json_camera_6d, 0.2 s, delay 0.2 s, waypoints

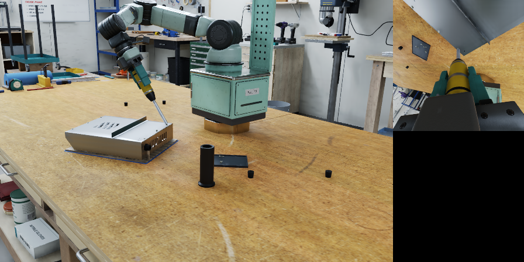R -188 -170 1390, 48 87 13, -48 13 87, 36. Camera 1217, 1 -96 -29
{"arm": {"position": [-0.188, -0.170, 1.390], "rotation": [-0.733, 0.482, -0.480, -0.480, 0.134, 0.867], "gripper": 0.036}}

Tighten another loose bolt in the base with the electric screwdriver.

{"arm": {"position": [-0.188, -0.170, 1.390], "rotation": [-0.732, 0.479, -0.484, -0.481, 0.139, 0.865], "gripper": 0.026}}
